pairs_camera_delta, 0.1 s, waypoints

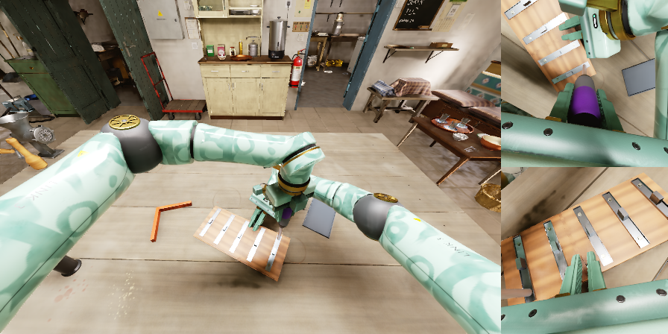R 12 208 593, -47 88 9, -76 -45 48, 10. L 95 130 464, 1 74 68, 91 -28 30, 33. Base. Camera 1340, 0 -73 -68

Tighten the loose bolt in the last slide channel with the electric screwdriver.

R: position x=+0 y=+4 z=+3 rotation rx=+0.2 ry=+0.2 rz=-0.2 | L: position x=+0 y=+2 z=+2 rotation rx=+0.1 ry=-0.6 rz=-0.5 grip=-10 | base forward=+0 left=+0 turn_left=+0.0
